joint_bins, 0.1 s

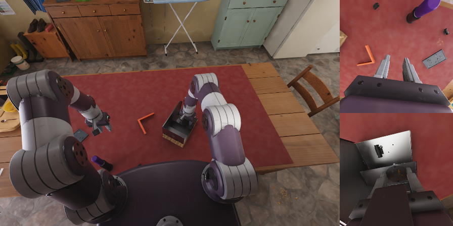R joints -1 69 17 78 1 17 38, 481 -183 833, 0 1 -100, -62 -78 -1, 54. L joints 16 17 48 89 0 26 -16, 402 288 1006, 0 0 -100, 0 100 0, 37. Torso joints 849. Base. Camera 13 -9 1711, 53 -7 -84, -13 -99 0

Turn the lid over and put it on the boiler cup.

128 128 128 128 128 128 127 188 128 128 128 128 128 128 128 101 128 128 128 128
